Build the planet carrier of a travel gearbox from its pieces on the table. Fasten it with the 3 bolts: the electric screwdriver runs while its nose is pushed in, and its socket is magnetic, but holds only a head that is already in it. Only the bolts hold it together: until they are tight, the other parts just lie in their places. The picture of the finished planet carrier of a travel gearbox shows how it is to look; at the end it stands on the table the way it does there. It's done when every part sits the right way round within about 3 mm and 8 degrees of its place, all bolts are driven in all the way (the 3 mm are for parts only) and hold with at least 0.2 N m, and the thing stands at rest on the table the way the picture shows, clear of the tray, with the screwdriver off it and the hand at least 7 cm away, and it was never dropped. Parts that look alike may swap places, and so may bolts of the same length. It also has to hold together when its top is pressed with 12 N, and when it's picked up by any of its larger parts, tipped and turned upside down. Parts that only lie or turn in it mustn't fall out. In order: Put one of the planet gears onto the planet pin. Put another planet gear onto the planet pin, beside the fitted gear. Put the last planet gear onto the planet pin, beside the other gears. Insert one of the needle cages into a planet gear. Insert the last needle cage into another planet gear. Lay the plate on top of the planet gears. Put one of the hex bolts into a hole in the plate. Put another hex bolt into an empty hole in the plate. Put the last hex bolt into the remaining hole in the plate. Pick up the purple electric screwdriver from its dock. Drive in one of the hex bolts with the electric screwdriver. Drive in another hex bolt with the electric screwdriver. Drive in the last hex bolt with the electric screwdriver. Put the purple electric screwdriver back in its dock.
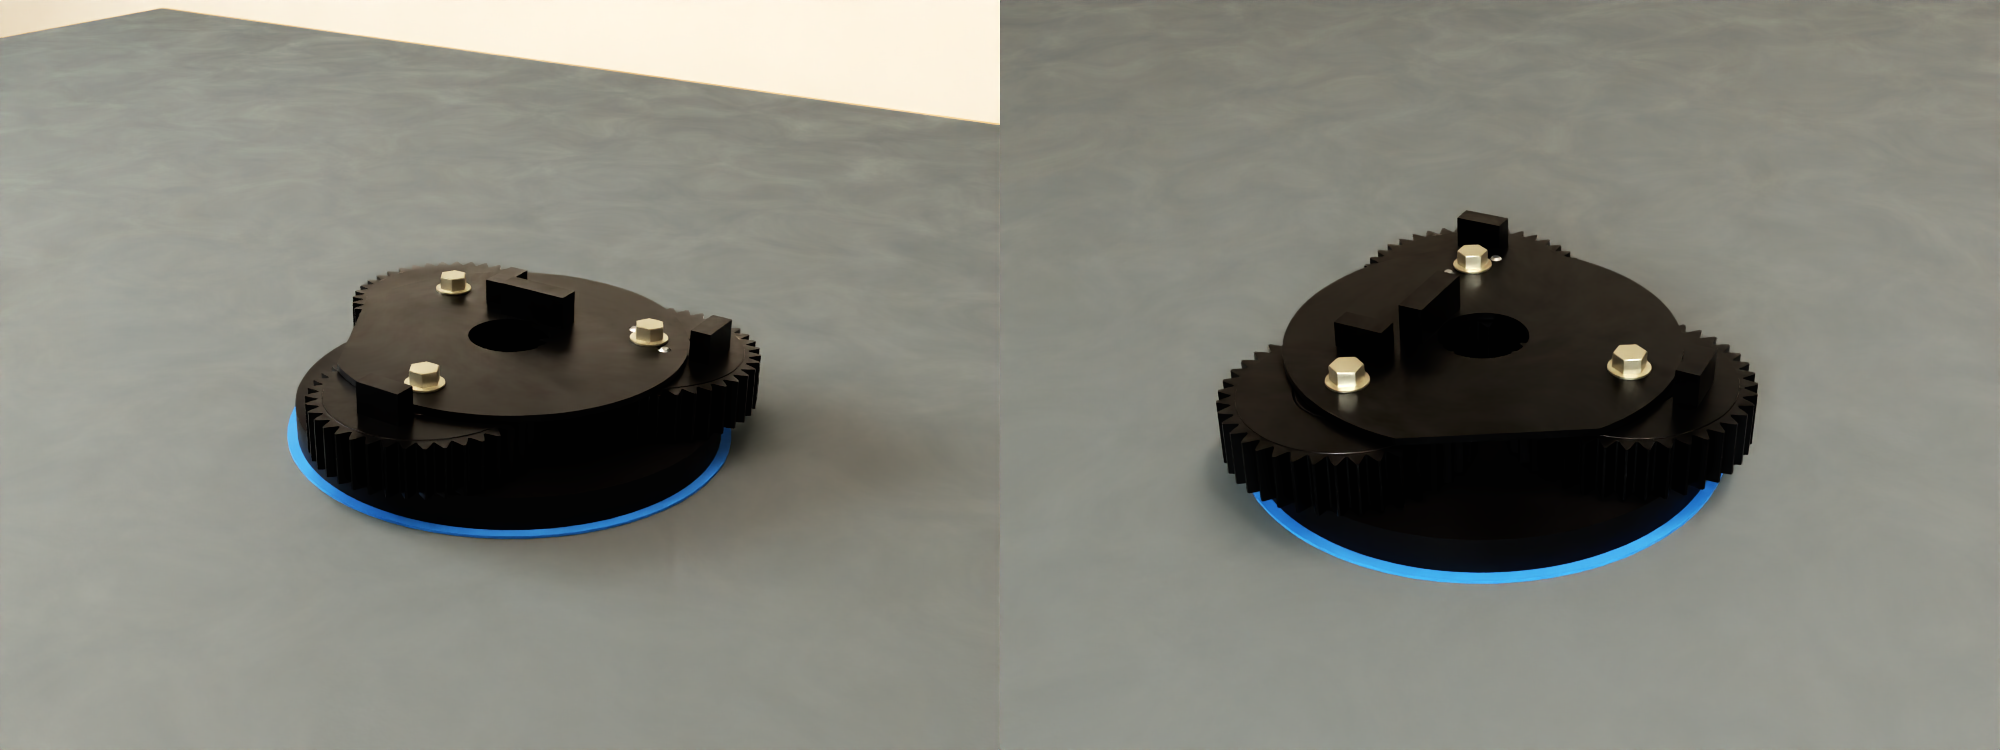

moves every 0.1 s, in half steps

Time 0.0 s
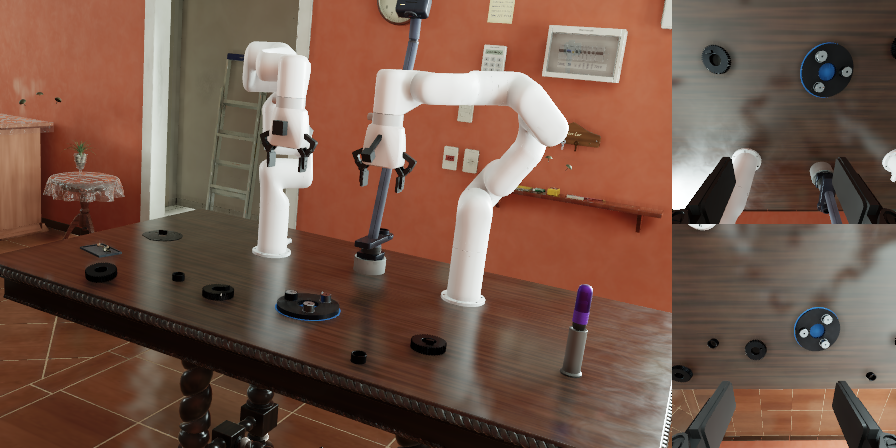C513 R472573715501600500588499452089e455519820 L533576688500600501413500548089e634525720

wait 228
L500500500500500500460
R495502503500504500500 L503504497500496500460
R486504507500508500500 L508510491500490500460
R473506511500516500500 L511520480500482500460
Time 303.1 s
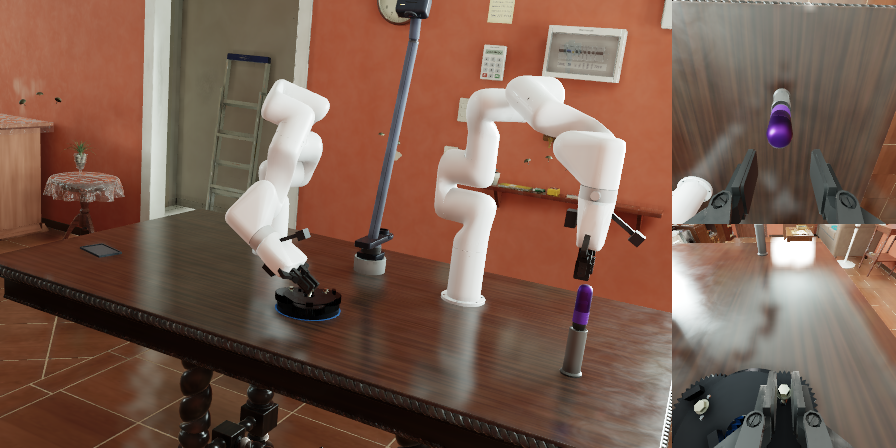C513 R494639676574552458450500413014e480534771 L642600619499600500454500411052e607519718

hold
hold
hold
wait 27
R500502500
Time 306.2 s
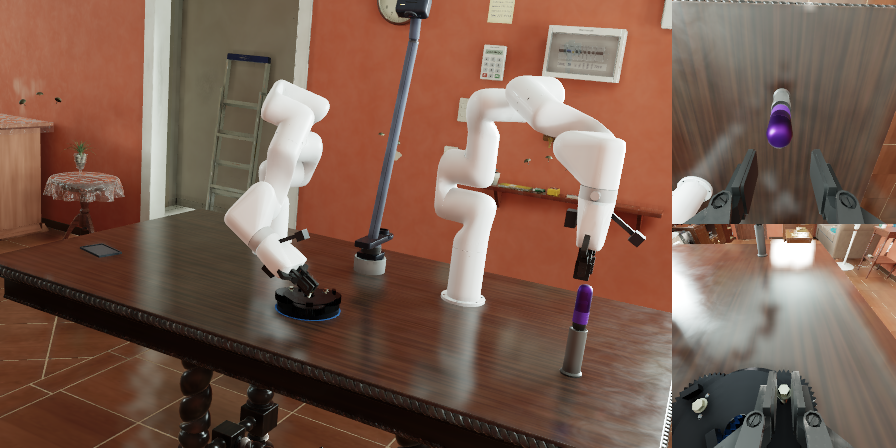C513 R494640676575551457450500413014e480534771 L642600619499600500454500411052e607519718

R499506502500502500500
R500508503501502498500
R500510503
R500508503
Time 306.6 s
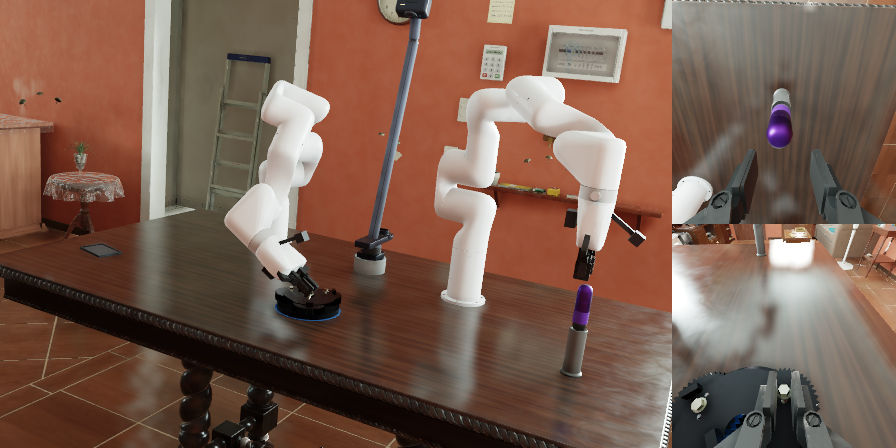C513 R494641676575551457449501414014e480535770 L642600619499600500454500411052e607519718

R499506502
R500504500500502500500
R500504500
R500504500
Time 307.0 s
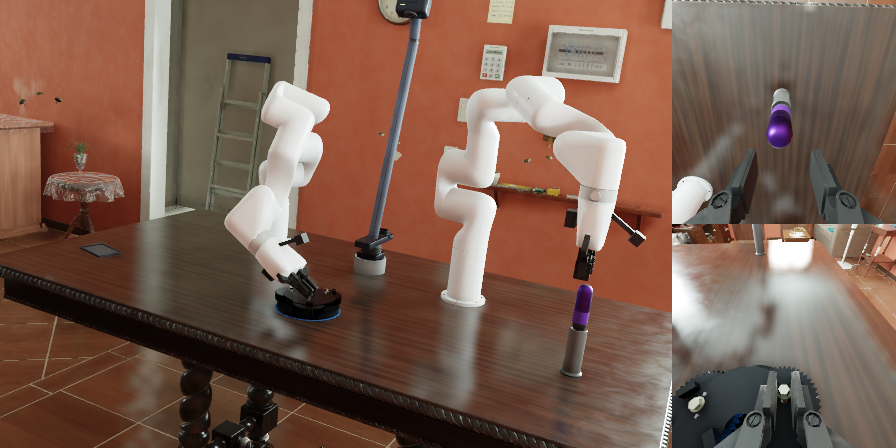C513 R494642676574550456449501414014e480535770 L642600619499600500454500411052e607519718

R500506500
R503504500
hold
R504502498
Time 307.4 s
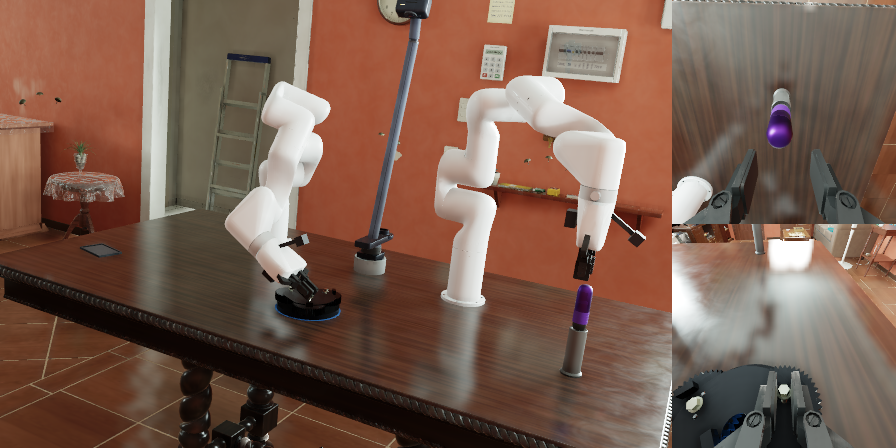C513 R494643676574551456449501414014e480535769 L642600619499600500454500411052e607519718

R504502498500500497500
R503502500498500493500
R497502503493500489500
R496502505493498486500
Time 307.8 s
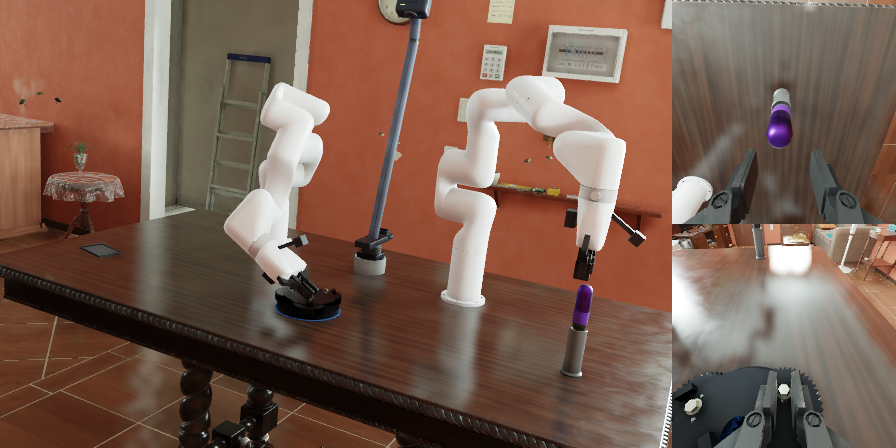C513 R494643676576547455449501414014e480536768 L642600619499600500454500411052e607519718

R495502503491500485500
R495502503495500488500
hold
R497500503500500497500
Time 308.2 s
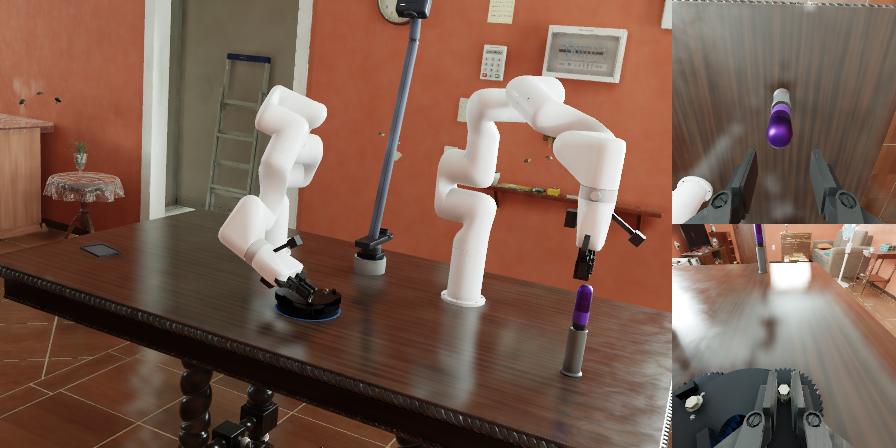C513 R494644677580538454449501414014e478538765 L642600619499600500454500411052e607519718

R499502502
R499502502500500500500
hold
hold
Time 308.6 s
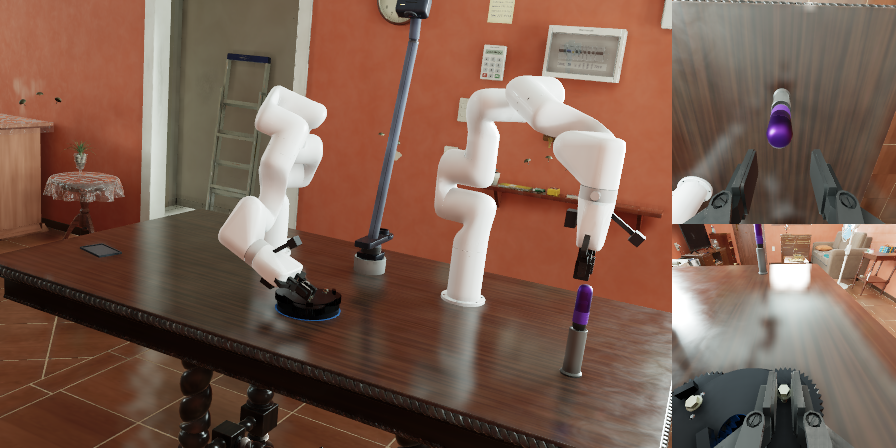C513 R493644677580538453449501414014e478539765 L642600619499600500454500411052e607519718

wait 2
R499502502
R500504500
R500508500
R500506500
R500504500500500500514
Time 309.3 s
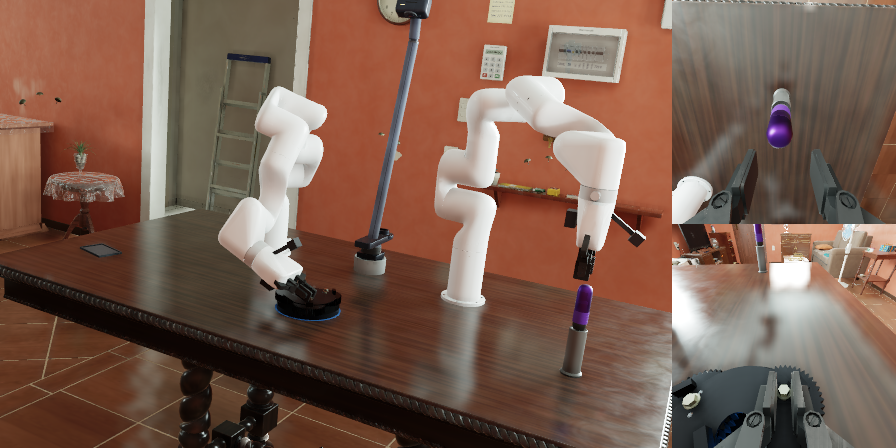C513 R493645677580538453449501414014e478539764 L642600619499600500454500411052e607519718

R500502500500500500506
R500500500
hold
hold
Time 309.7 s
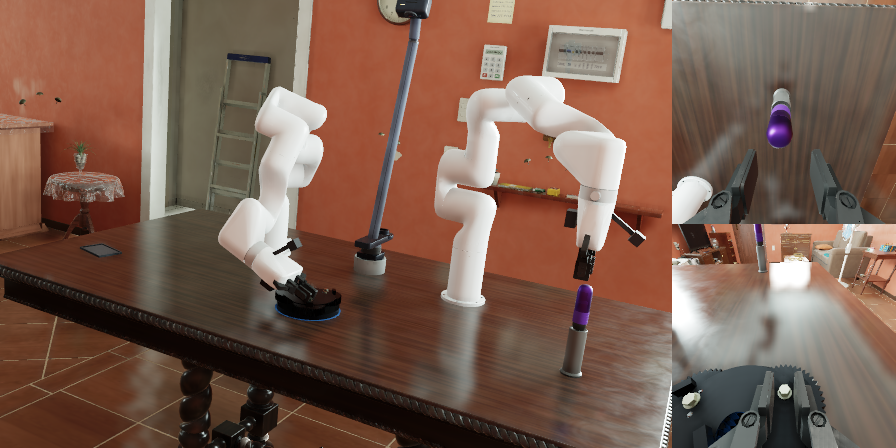C513 R493645677580538453449501414020e478539764 L642600619499600500454500411052e607519718

hold
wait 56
R500496500502500501500
R498488499503500505500
R497478500505500512500
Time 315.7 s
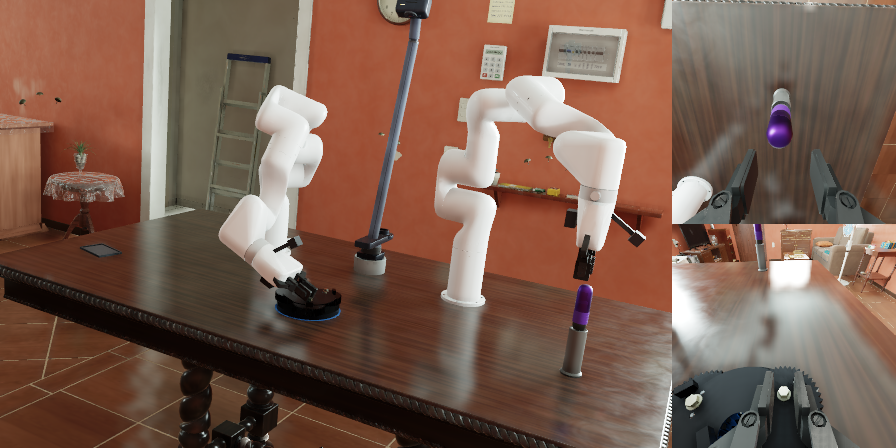C513 R493644677579540454449501414020e478538765 L642600619499600500454500411052e607519718

R496468502510500519500
R492452506515498526500
R475442511517500530500
R458438520517500532500e480454572
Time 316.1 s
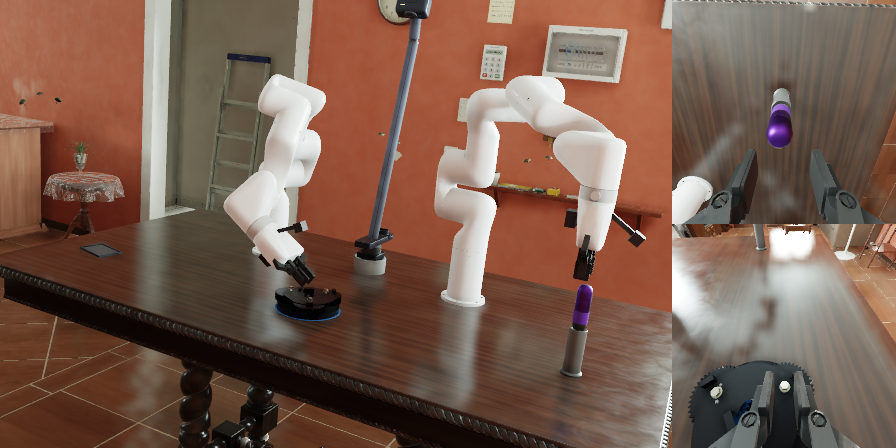C513 R491635678572556459449501414020e477530776 L642600619499600500454500411052e607520718

R439442530516500531500
R427448538515500526500
R415456544513500521500
R413460545512500520500
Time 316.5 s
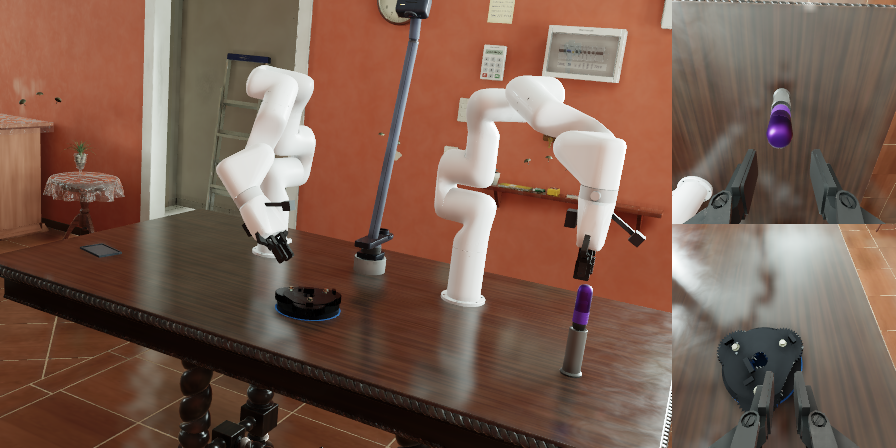C513 R474623688558574466449501414020e467522791 L642600619499600500454500411052e607520718

R409464547510500519500
R408464546510500516500
R406464547512500517500
R412464547512498517500
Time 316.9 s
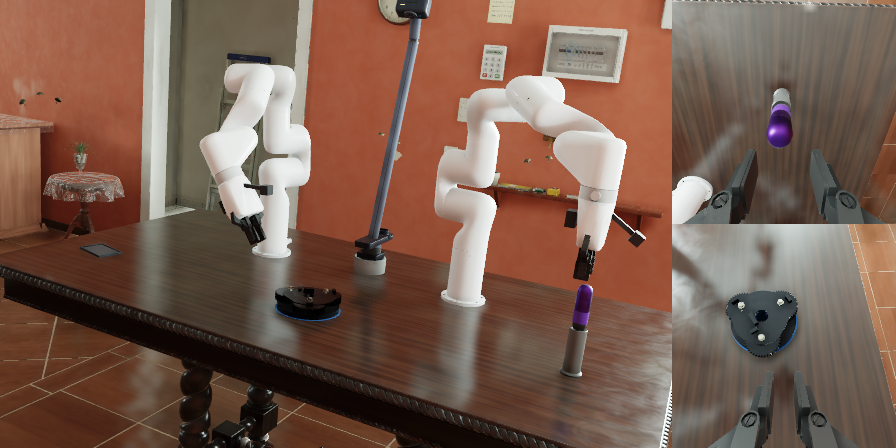C513 R455615697548583471448500414020e452519805 L642600619499600500454500411052e607520718

R413464545512498517500
R408464546512500517500
R409464544512500517500
R409464547512500517500e482506537
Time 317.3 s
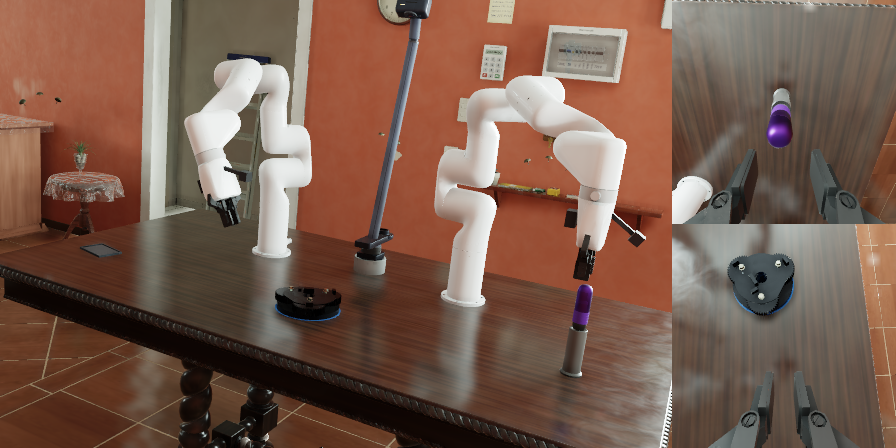C513 R436608707538590477448500414020e446520816 L642600619499600500454500411052e607519718

R411464548512498517500
R411464548512498517500
R413462545512498517500
R412460544512500517500
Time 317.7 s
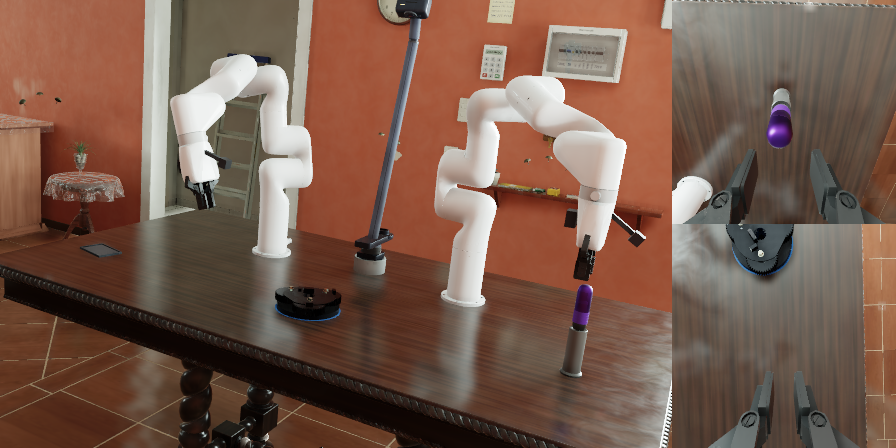C513 R418600717526595484449500414020e444521823 L642600619499600500454500411052e607519718

R408460546513500519500
R406462547512500517500
R405462549512500517500
R405462549512500517500
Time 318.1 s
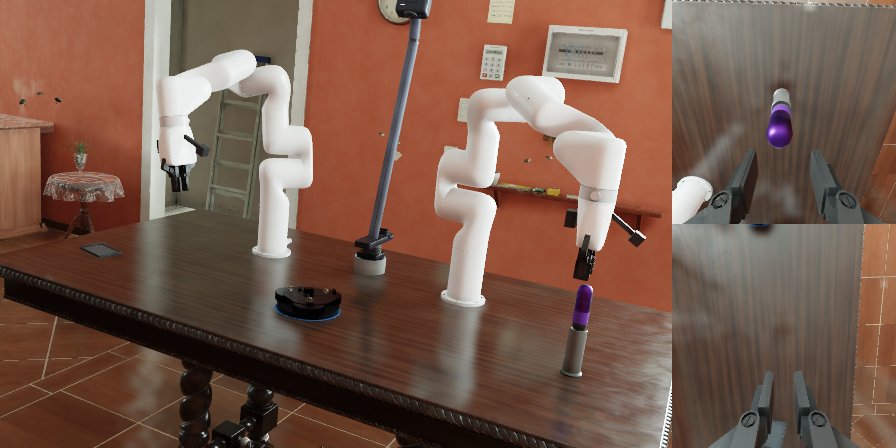C513 R401593726516598490449499414020e445521824 L642600619499600500454500411052e607519718

R415462544512500517500
R420464540510500516500e500498490
R436472533508500512500
R450478526507500511500
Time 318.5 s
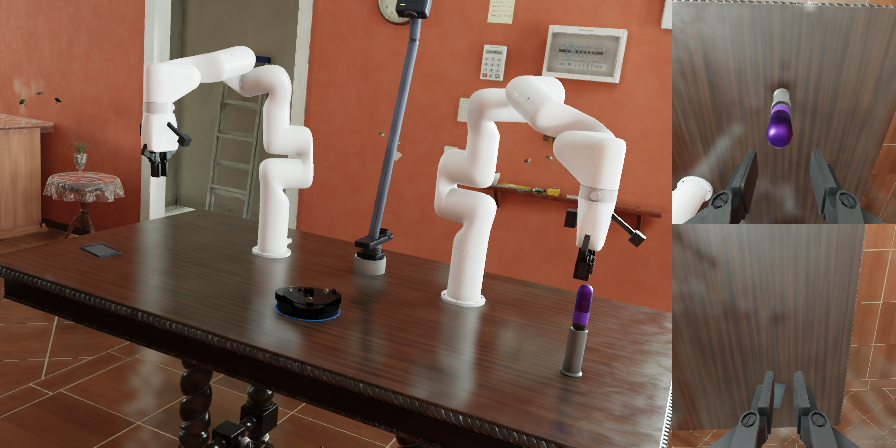C513 R383585735504600497449499414020e445520822 L642600619499600500454500411052e607519718

R466482519506500508500
R479488513503500505500
R486494507
R492498504502500501500
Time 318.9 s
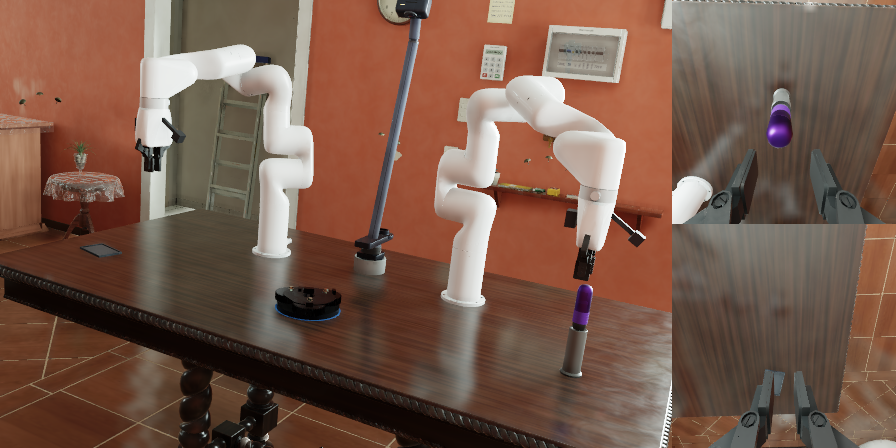C513 R379583738501600499449499414020e446520821 L642600619499600500454500411052e607519718

hold
hold
hold
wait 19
L503504500
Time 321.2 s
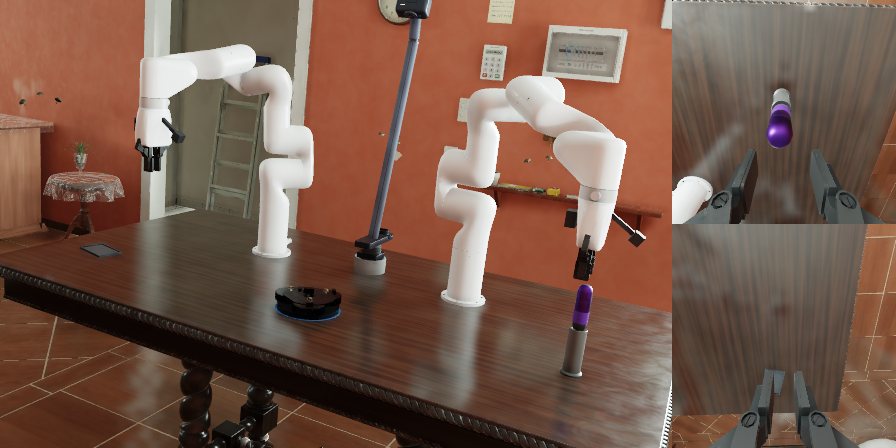C513 R378583738501600499449500414020e446520821 L642600619499600500454500411052e607519718

L508512499
L513526500
L516542500
L511556499
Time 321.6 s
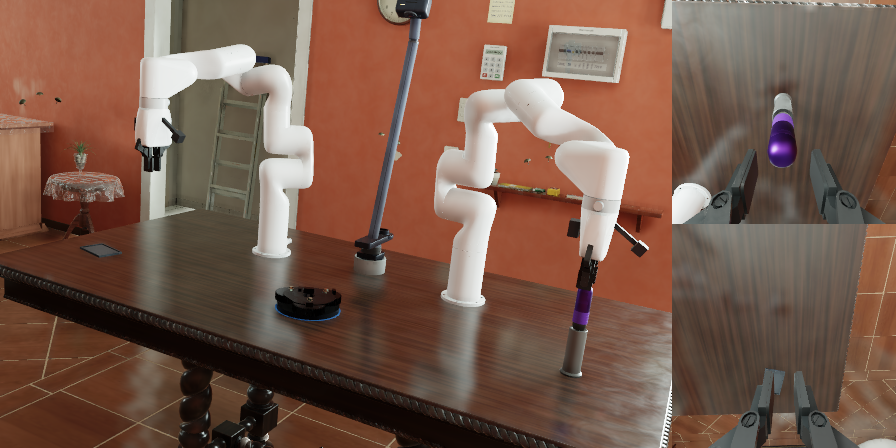C513 R378582738501600499449500414020e446520821 L644606619499600501454500411052e605520715

L506560499
L503556500e479506478
L501540498498500499500
L500528500
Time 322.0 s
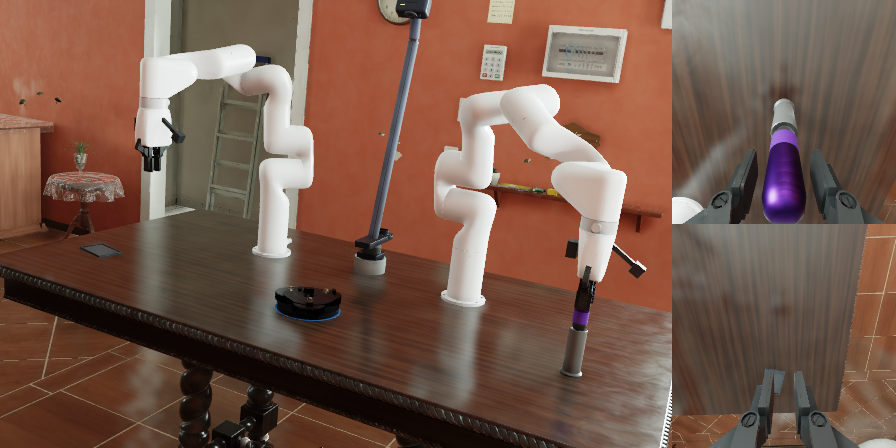C513 R378582738501600499449500414020e446520821 L645616619499600501454500411052e601522710

L500514500
L497510503
hold
hold
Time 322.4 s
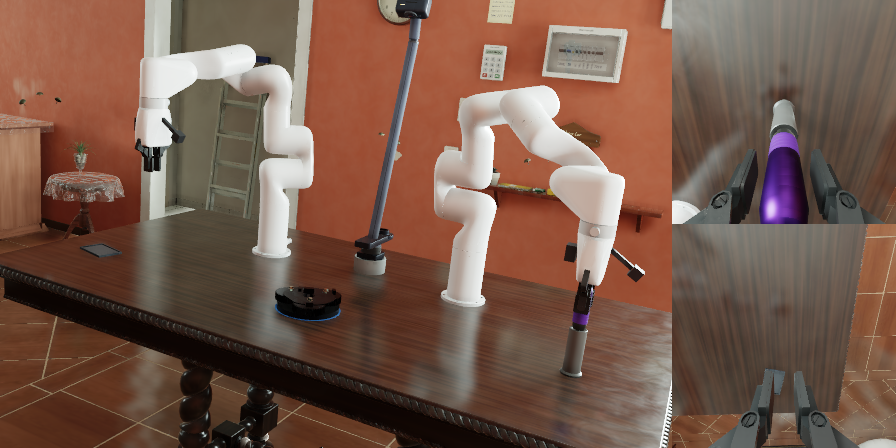C513 R378583738501600499449500414020e446520821 L645618619499600500454500411052e601522709

hold
L500500500500500500460
L500500500500500500460
L500500500500500500460
L500500500500500500460
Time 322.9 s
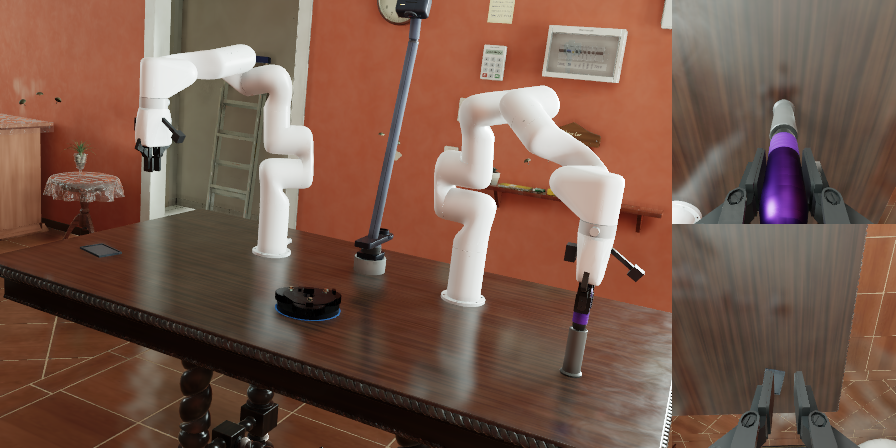C513 R378583738501600499449500414020e446520821 L645619619499600500454500411033e601522709

L501500498500500500465
hold
hold
hold
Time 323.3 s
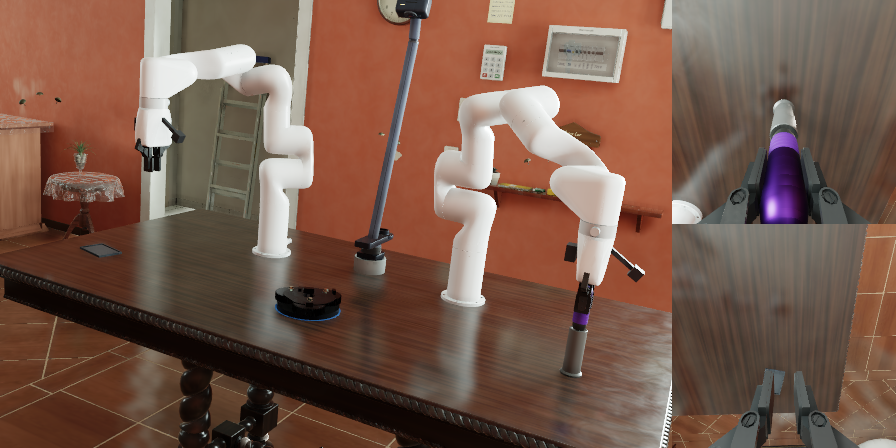C513 R378583738501600499449500414020e446520821 L645618619499600500454500411032e601522709

hold
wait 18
L500500500
L500492500
L502482501
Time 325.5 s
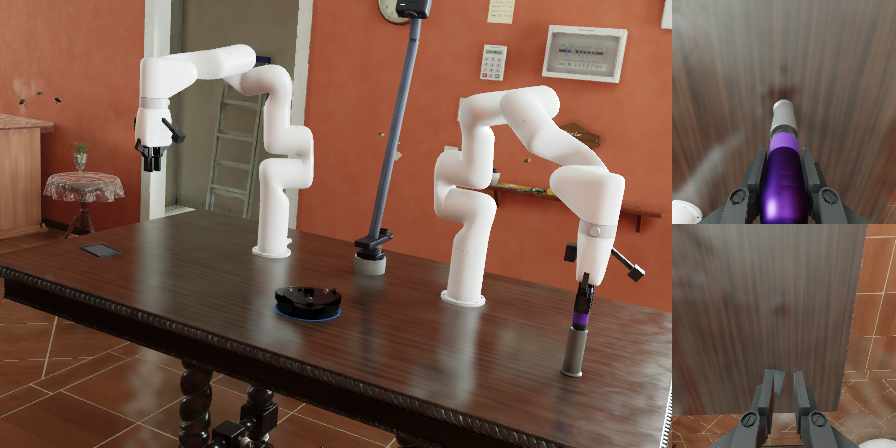C513 R378583738501600499449500414020e446520821 L645618619499600500454500411032e601522709

L503460500
L503438500
L500418500
L502402501
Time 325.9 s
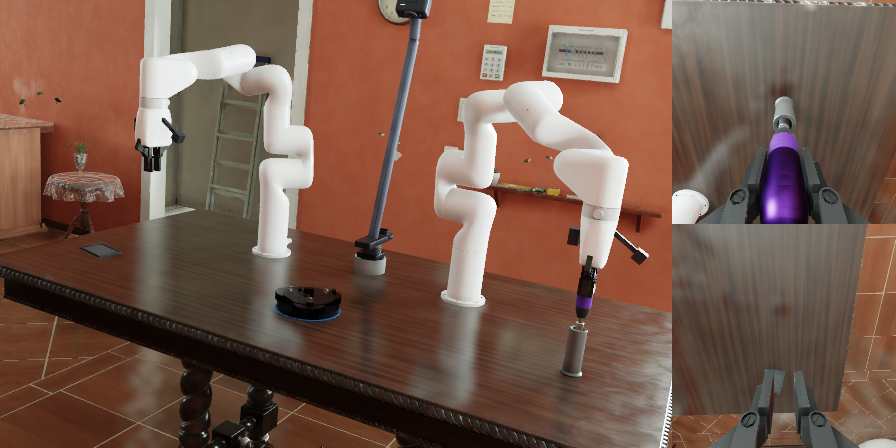C513 R378583738501600499449500414020e446520821 L645607619500600500454500411032e605520715

L500402500
L496412502
L484434507
L470450514
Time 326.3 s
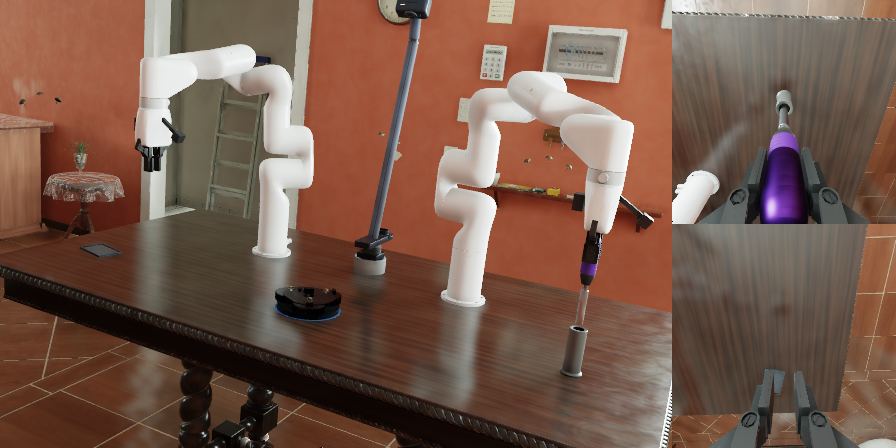C513 R378583738501600499449500414020e446520821 L644589619500600500454499411032e609519721

L450476526
L431490536
L418502546e561508571
L410504550
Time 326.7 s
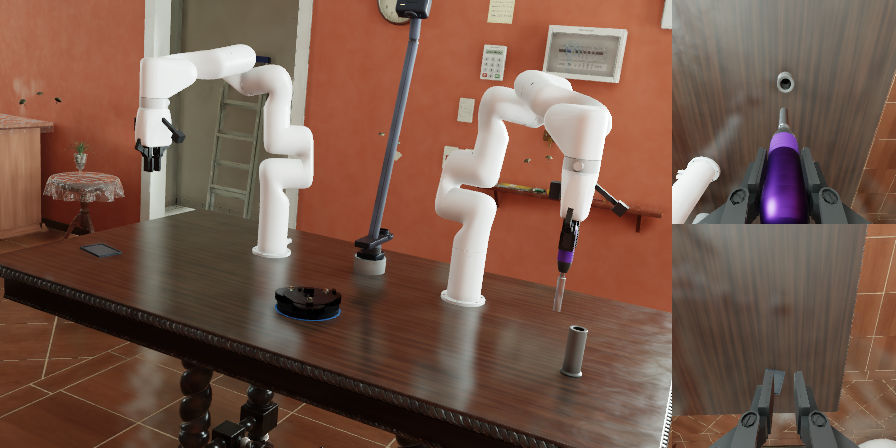C513 R378583738501600499449500414020e446520821 L631586627500600500454500411032e620520733

L404504553
L401504553
L405502552
L407502550
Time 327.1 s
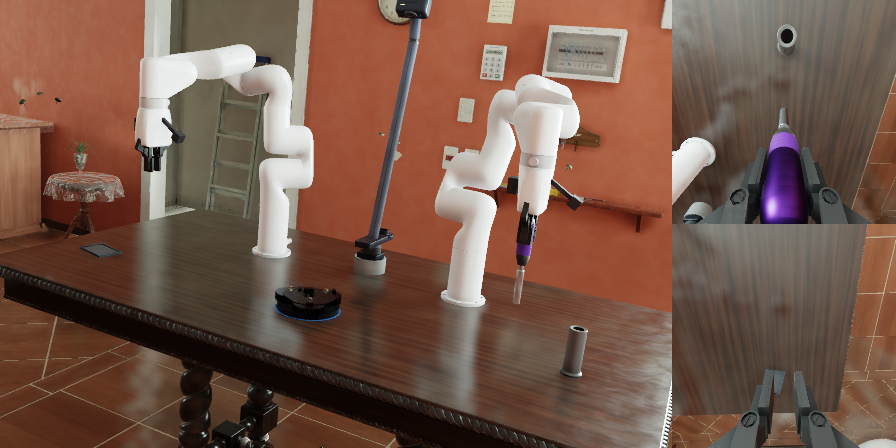C513 R378583738501600499449500414020e446520821 L611587638500600500454500411032e627522744

L403502552500500503500
L401504551
L404506550
L407504550
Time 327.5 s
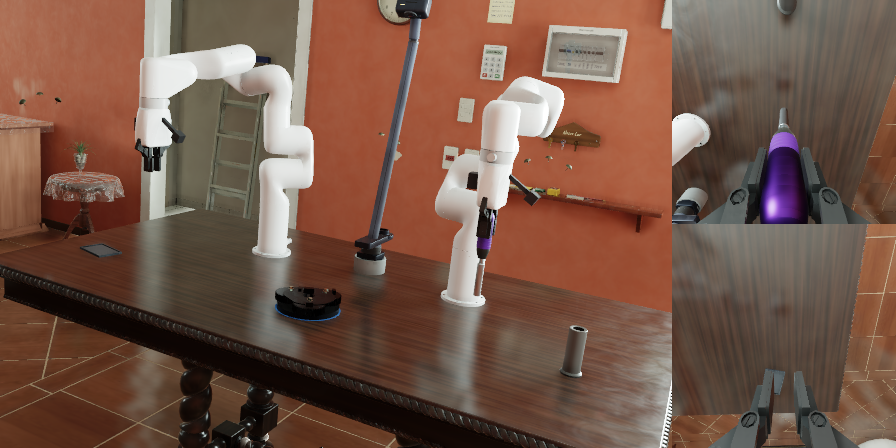C513 R378583738501600499449500414020e446520821 L590588650500600500454500411032e630525749

L405500552
L400500552
L403502552502500501500
L404504550
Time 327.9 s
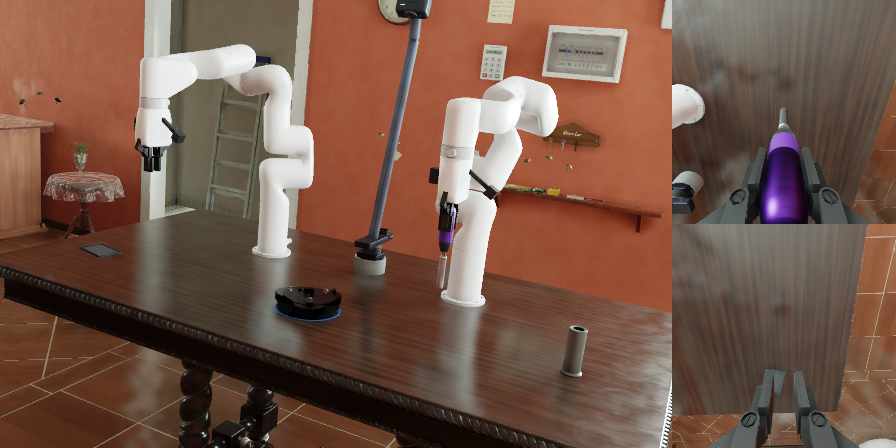C513 R378583738501600499449500414020e446520821 L573589660500600500454500411032e630525750

L404506550
L404510553
L408508551
L407506553
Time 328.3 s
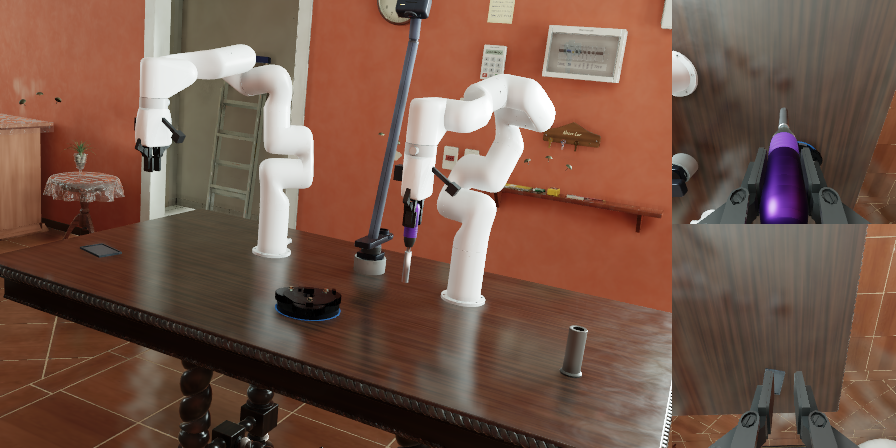C513 R378582738501600499449500414020e446520821 L550591672500600501454500411032e627523747

L401504553
L398506551
L398504551
L403506555
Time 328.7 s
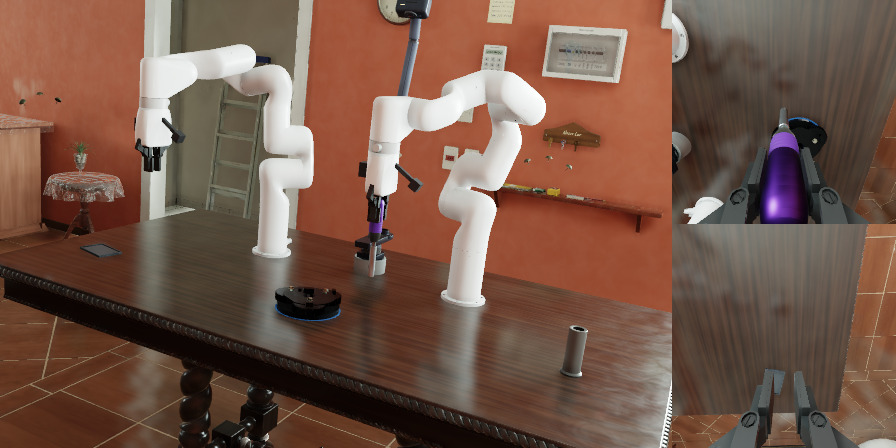C513 R378582738501600499449500414020e446520821 L529592684500600501454501411032e619520742

L406504554
L408508551
L420516540500500503500
L438528532
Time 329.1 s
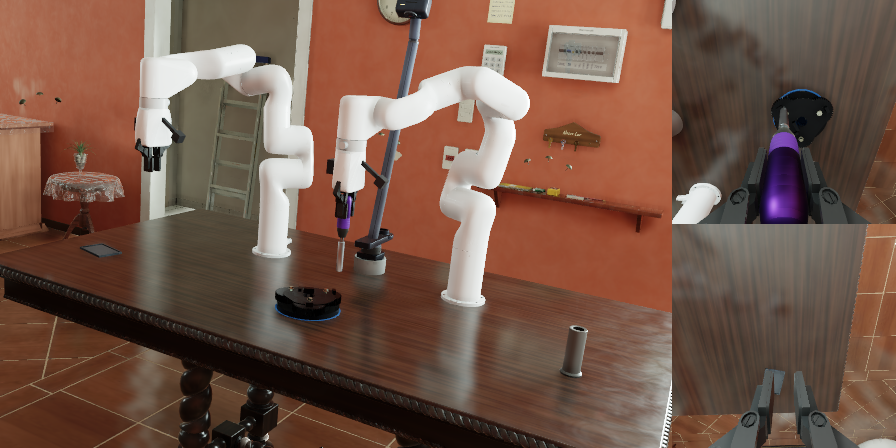C513 R378582738501600499449500414020e446520821 L510595695500600501454500411032e608518736

L463534519
L481532510
L496522502
L501512498
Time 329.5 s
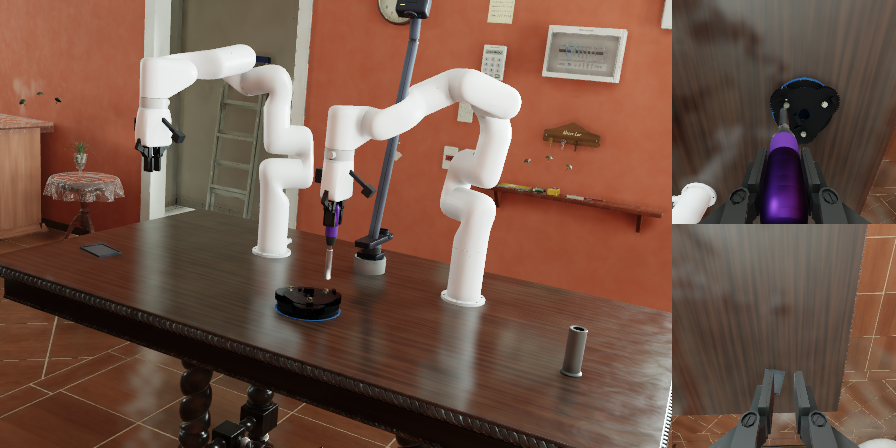C513 R378583738501600499449500414020e446520821 L505602698499600501454500411032e604518734

L501502498
L501500498
hold
hold
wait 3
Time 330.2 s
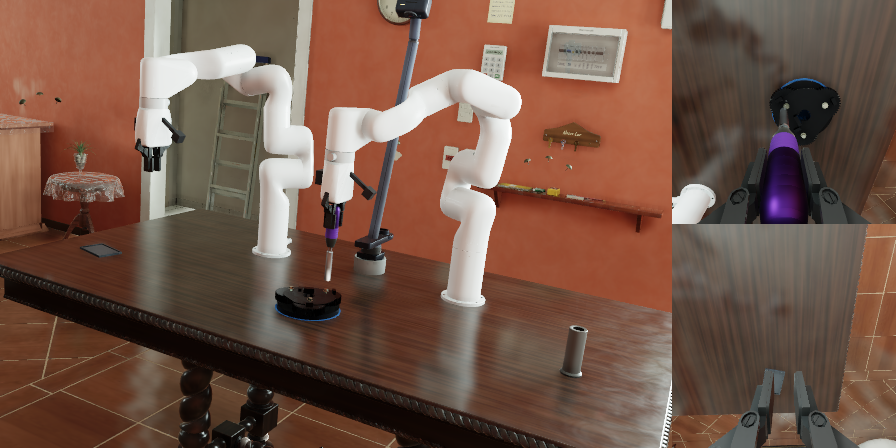C513 R378583738501600499449500414020e446520821 L505602698499600501454500411032e604518734

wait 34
L498504499
L497508497498500499500
L497512497
L497512497498502499500
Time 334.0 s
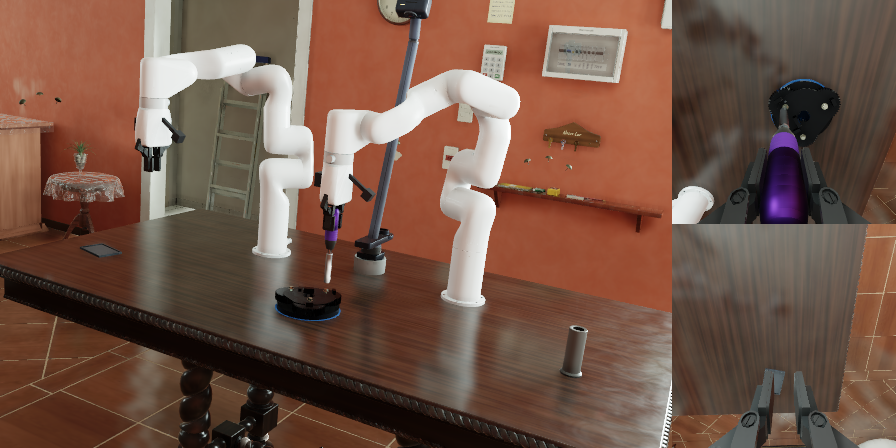C513 R378583738501600499449500414020e446520821 L505604697499600500454500411032e603518734

L498514496
L498512499
L500510500
L500512500
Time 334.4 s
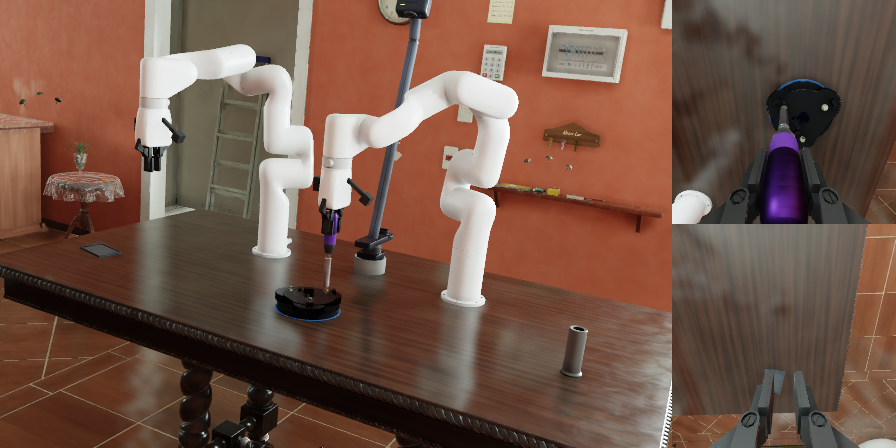C513 R378583738501600499449500414020e446520821 L504607697500600500453500412032e602518733

L502514501
L500512500
L503514503
L503514503
